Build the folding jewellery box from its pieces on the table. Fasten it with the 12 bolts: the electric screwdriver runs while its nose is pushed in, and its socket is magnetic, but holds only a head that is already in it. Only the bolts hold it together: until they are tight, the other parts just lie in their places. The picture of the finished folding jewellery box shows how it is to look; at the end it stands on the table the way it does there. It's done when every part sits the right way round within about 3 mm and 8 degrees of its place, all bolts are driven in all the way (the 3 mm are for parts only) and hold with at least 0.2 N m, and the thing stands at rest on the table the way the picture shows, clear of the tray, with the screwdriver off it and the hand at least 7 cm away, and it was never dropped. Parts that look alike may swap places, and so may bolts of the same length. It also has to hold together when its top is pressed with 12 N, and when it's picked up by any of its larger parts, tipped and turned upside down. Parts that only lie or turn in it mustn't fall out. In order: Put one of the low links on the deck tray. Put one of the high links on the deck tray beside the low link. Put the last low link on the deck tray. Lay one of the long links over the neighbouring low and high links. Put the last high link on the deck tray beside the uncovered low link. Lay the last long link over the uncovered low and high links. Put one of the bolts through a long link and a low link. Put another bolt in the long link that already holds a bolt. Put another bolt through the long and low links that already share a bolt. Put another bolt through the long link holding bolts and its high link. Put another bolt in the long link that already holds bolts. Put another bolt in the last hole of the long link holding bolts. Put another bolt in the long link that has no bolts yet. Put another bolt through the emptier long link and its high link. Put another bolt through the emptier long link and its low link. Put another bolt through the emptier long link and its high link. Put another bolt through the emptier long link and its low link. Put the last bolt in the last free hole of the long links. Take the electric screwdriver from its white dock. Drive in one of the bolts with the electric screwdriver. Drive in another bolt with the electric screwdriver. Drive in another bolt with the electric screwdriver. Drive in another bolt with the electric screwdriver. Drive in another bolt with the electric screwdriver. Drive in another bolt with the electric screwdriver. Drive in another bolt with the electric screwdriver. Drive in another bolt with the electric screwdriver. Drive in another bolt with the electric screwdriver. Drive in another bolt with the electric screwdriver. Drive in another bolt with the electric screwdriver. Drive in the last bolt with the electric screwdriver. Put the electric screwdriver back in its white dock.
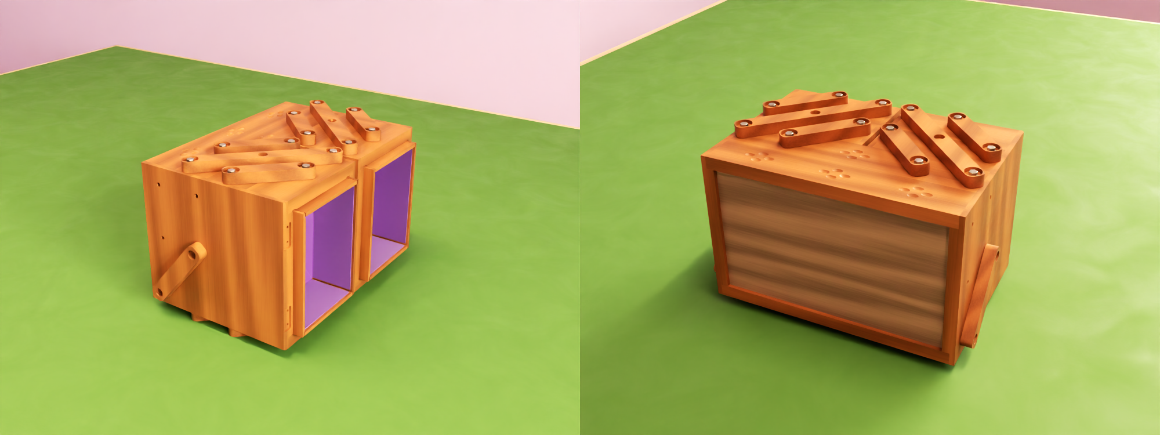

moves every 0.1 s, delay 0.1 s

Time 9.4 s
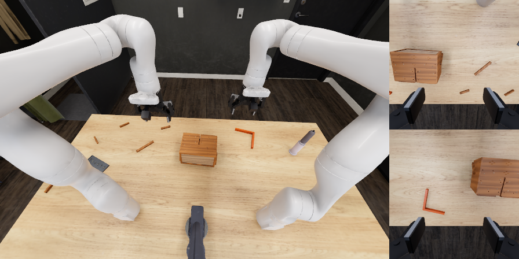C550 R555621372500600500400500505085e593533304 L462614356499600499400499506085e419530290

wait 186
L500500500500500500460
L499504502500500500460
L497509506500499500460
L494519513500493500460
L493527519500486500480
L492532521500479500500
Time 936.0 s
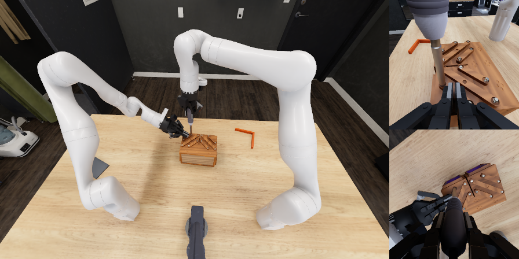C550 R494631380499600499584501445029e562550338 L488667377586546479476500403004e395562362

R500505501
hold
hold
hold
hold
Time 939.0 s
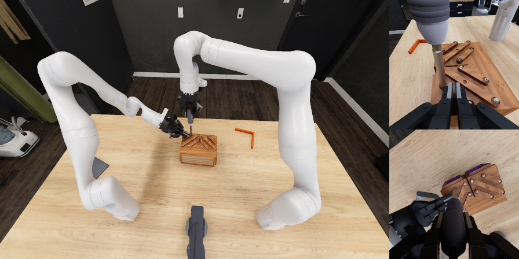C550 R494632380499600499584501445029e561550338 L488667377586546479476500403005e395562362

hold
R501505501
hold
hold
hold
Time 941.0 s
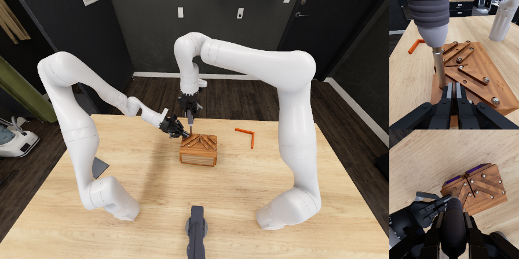C550 R494632381499600499584501445029e562550338 L488667377586546479476500403004e395562362

R500505501
hold
hold
hold
hold
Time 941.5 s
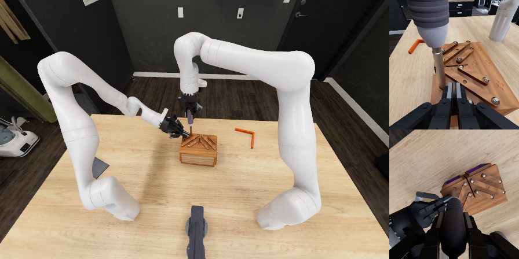C550 R494632381499600499584500445029e561550338 L488667377586546479476500403003e394562362

hold
hold
hold
hold
hold
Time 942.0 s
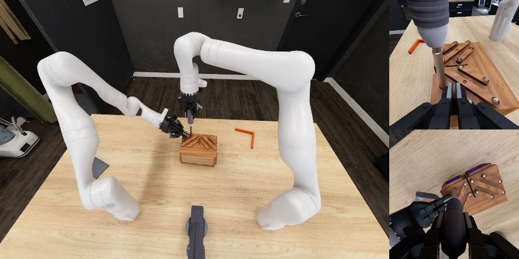C550 R494632381499600499584500445029e561550338 L488667377586546479476500403004e395562362

hold
hold
hold
hold
hold
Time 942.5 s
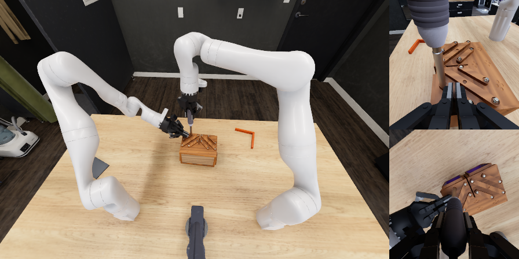C550 R494632381499600499584500445029e561550338 L488667378586546479476500403004e395562362

hold
hold
hold
hold
hold
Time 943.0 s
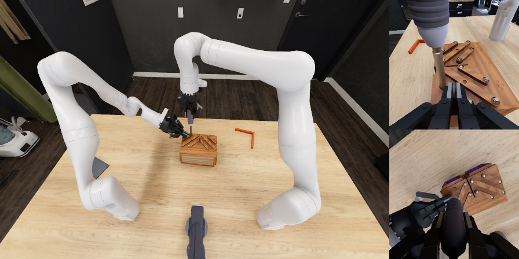C550 R494632381499600499584500445029e561550338 L488667378586546479476500403004e394562362

hold
hold
hold
hold
hold
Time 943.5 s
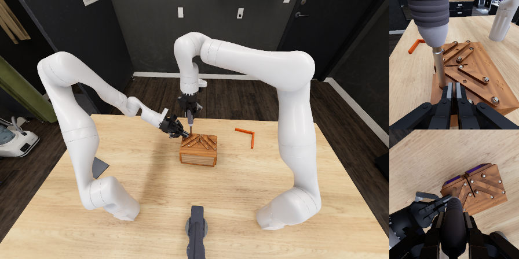C550 R494632381499600499584500445029e561550338 L488667378586546479476500403004e394562362

hold
hold
hold
hold
hold
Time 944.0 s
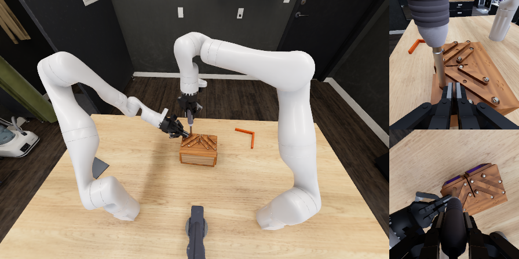C550 R494632381499600499584500445029e561550338 L488667378586546479476500403004e394562362

hold
hold
hold
hold
hold
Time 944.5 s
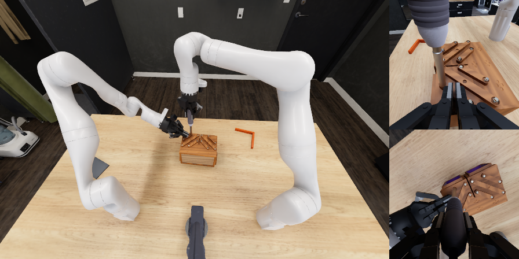C550 R494632381499600499584500445029e561550338 L488667378586546479476500403004e395562362

hold
hold
hold
hold
hold
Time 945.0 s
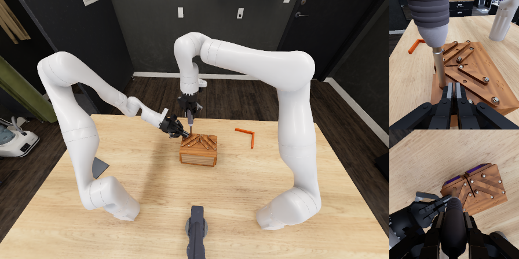C550 R494632381499600499584500445029e561550338 L488667378586546479476500403003e394562362

hold
hold
hold
hold
hold
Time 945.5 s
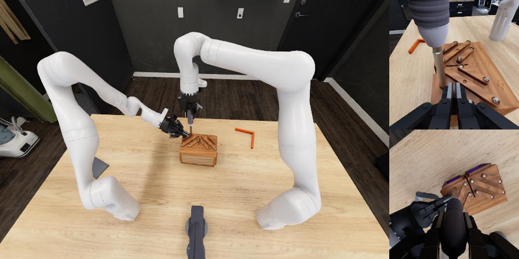C550 R494632381499600499584500445029e561550338 L488667378586546479476500403003e394562362

hold
hold
hold
hold
hold
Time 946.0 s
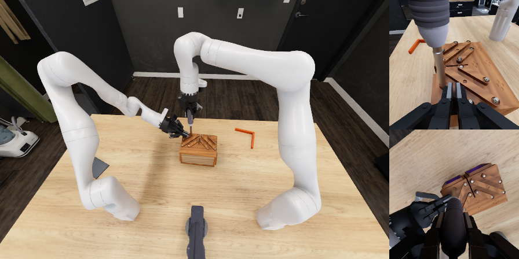C550 R494632381499600499584500445029e561550338 L488667378586546479476500403004e394562362

hold
hold
hold
hold
hold
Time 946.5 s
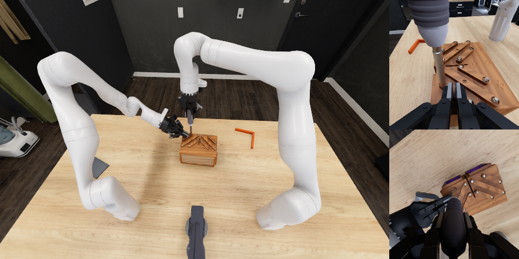C550 R494632381499600499584500445029e561550338 L488667378586546479476500403004e394562362

hold
hold
hold
hold
hold
